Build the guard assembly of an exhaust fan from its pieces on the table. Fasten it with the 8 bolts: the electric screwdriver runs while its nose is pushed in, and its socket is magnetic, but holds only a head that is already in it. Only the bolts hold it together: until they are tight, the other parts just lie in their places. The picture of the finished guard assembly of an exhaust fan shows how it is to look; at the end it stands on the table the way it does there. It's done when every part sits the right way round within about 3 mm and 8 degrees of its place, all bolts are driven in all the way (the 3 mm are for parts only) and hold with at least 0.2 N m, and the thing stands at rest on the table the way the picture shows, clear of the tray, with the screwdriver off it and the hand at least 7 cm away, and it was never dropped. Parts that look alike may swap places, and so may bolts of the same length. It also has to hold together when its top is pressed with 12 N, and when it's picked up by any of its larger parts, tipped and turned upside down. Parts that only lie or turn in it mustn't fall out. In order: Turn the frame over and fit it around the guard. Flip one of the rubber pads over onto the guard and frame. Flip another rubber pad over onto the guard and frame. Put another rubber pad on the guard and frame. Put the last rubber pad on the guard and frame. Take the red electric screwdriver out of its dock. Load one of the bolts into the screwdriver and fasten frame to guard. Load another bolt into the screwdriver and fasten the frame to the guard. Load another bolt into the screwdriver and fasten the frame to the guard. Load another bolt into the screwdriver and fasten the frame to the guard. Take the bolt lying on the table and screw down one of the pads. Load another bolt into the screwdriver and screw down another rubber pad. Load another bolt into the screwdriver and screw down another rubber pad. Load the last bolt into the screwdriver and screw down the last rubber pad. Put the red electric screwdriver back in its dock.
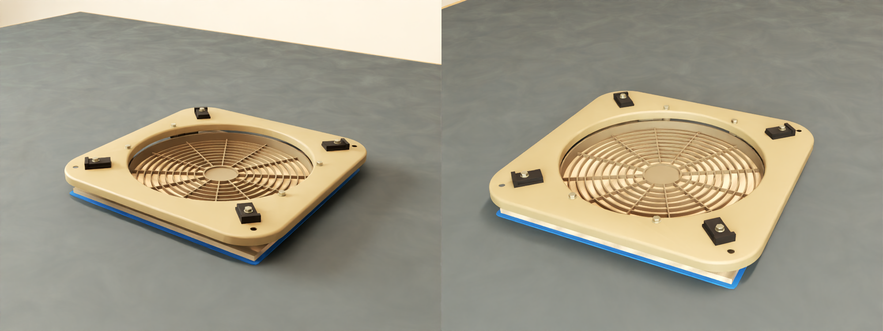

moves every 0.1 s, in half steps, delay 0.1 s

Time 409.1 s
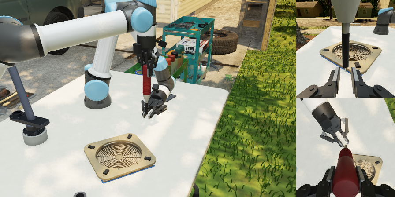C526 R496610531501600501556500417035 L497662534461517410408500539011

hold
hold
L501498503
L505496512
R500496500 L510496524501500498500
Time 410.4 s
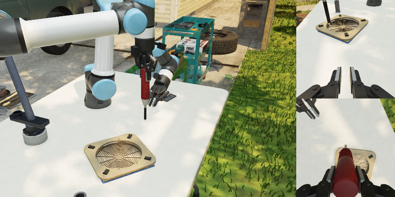C526 R494610512501600501556500417035 L504663568462555425413506549010

R484514406 L516508601538512473500
R484514406 L514508602540512474500
R487514405 L514510605540512474500
R487514405500500500500 L516510606540510474500
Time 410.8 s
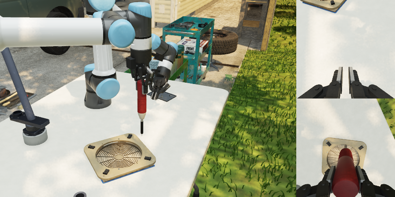C526 R490614491502600501557500417035 L507664591470579446418508557010

R487514410 L518508607540510474500
R490514421 L518506607540510474503
R493520443 L518506607542512475500
R497524469 L517506604540512474495
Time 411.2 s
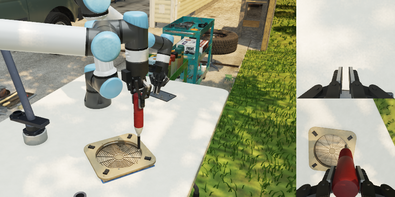C526 R488618472502600502557501417035 L511666614484595472424506565013

R500522488 L518506598537510475500
R499518497 L518508586532508479500
R500510500 L509518560524506486500
L504530534517502491500
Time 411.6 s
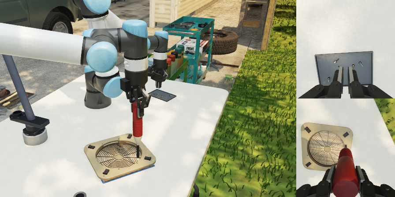C526 R488623470502600501556500417035 L514668634499600496429502571008

L501532514
L500524504
L499514502
hold
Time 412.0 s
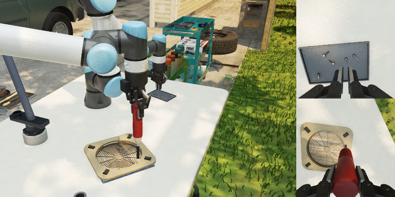C526 R488623470502600501557500417035 L514674637501600501430500571008

hold
hold
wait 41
R498500499 L502508501500502500500
R498504499 L502518501
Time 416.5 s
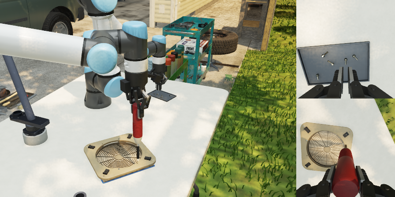C526 R488623470502600501556500417035 L514674637502600501430500571008

R497506498 L502526501501502498500
R497504498 L503526502
R498502499 L502522501
R500502500 L500514500
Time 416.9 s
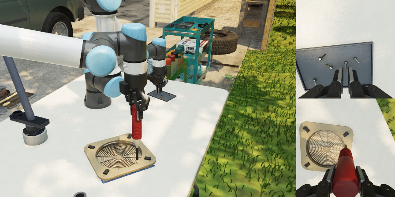C526 R487625469502600501556500417035 L515680638502600502431500572008

R500502500 L500508500
R500502500 L500506500
R500502500 L500504500
R500502500
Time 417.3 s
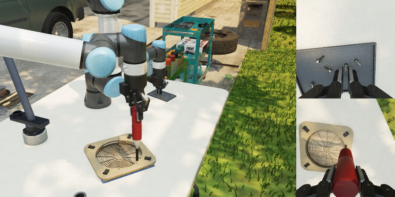C526 R487626469502600501556500417035 L515681638502600502431500572008

hold
hold
L500504500500500500495
hold
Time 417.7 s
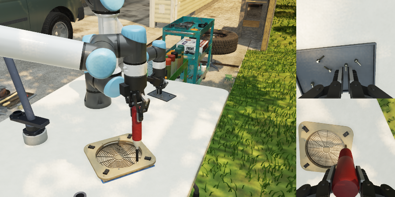C526 R487626469501600501556500417035 L515681638502600502431500572008

hold
hold
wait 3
L500500500
L500496500
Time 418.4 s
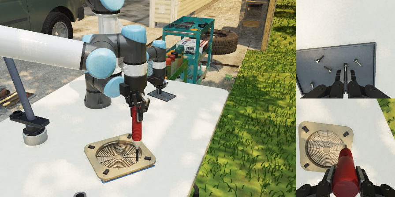C526 R487626469501600501556500417035 L515681638502600502431500572002

L498488499
L498482499
L500486500
hold
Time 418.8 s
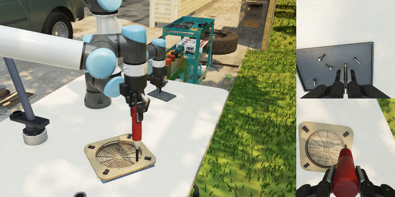C526 R487626469501600501556500417035 L515678637502600502431500572002

hold
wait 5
R500498500 L500496500
R500500500 L499486497
R500504500 L496478486495500504500
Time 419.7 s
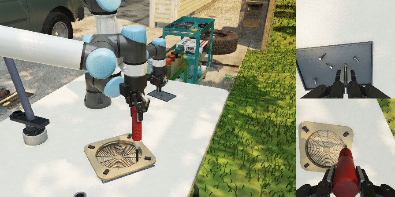C526 R487626469501600501556500417035 L515677637502600502431500572002

R500506500 L494476469489498507500
R500508500 L490480444481494512500
R500508500 L486486419473492519500
R500510500 L483490403469492522500
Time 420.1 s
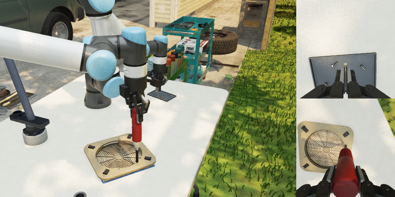C526 R487628469501600501556500417036 L513673625493599489428503569002

L481488400467490522500
L479488399466490524500
R500506500 L483490401466490524500
L484490399463490525500
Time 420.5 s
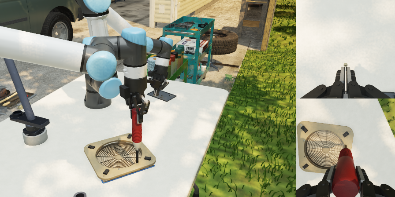C526 R487628469501600501556500417036 L509670603479591465422506563002

L482488398464490523500
L480488397464490523500
R500506500 L483490401464490523500
L484492399463490525500
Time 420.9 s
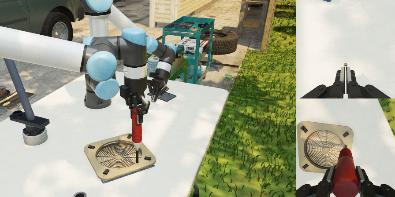C526 R487628469501600501557500417036 L505668581467575442417507556002

R498506499 L484492399464490523500
L484490399464490523500
R500506500 L484490402464490523500
L484490402464488523500
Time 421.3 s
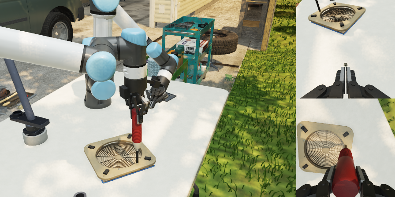C526 R487628469502600501557500418036 L501666559460551424413505549002

R500508500 L484488402466488524500
L485486409468490521500
L486488423472490517500
L490492444479492513500
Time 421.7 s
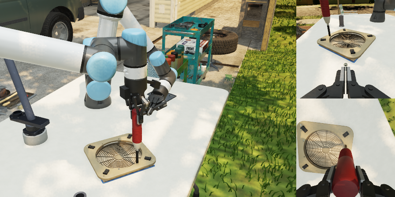C526 R487629469501600501557500418036 L498663539460526412409502542002

L495496465485494510500
L499498481
hold
R498508499
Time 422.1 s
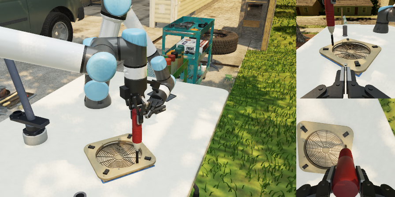C526 R487629469501600501557500418036 L497662534461519410408500540002

hold
R500506500
hold
R500508500
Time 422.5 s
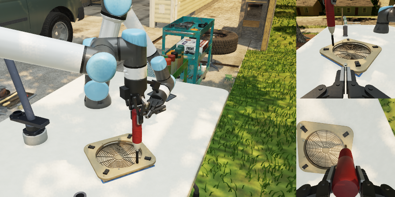C526 R487629469501600501557500418036 L497662534461519410408500539002

hold
hold
hold
hold
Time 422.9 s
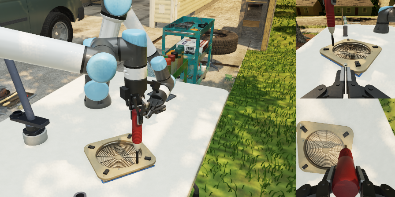C526 R487629469501600501557500418036 L497662534461519410408500539002

hold
R500508500
hold
hold
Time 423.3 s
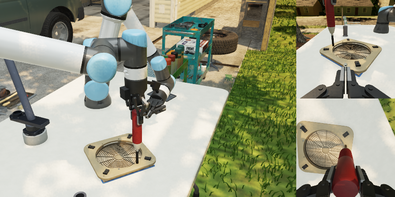C526 R487629469501600501557500418036 L497662534461519410408500539002

hold
hold
hold
hold
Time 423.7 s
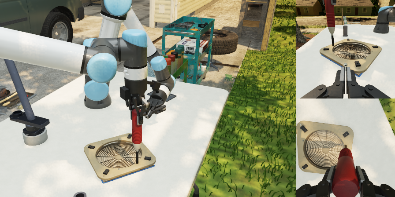C526 R487629469501600501557500418036 L497662534461519410408500539002

hold
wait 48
R500502500
R500494500
R500486500
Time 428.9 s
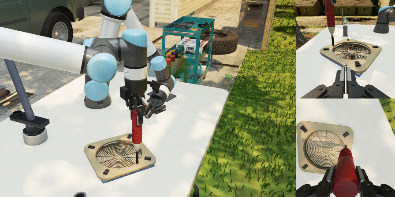C526 R487629469501600501557500418036 L497662534461519410408500539002

R499476502
R499460506500502500500
R501452514500510500500
R505456532500524500500
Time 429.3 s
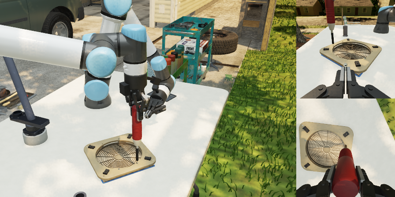C526 R487623470501600501555500417036 L497662534461519410408500539002

R509464558500542500500
R513470579499556502500
R515472587499562502500
R516472589500564500500
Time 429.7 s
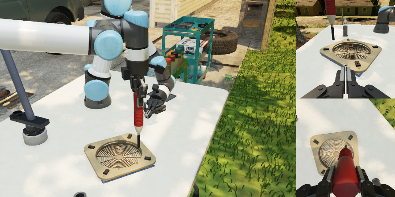C526 R489615484501600500523500403036 L497662534461519410408500540002

R515470591501566498500
R516466594501566498500 L500500500
R515466591501566498500
R516468589501566498500
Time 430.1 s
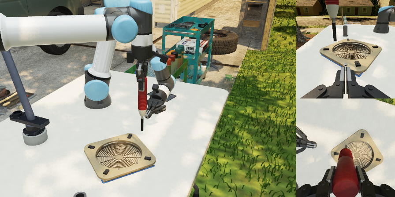C526 R493609504502600499473499404036 L497662534461519410408500540002

R515470587501564498500
R514472581500560500500
R510476572501554498500
R508488555501540498500
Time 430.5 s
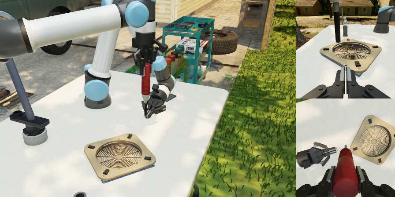C526 R496602523502600498432500427035 L497662534461519410408500540002

R505504535501526498500
R504518518500514500500
R501520507
R499514502
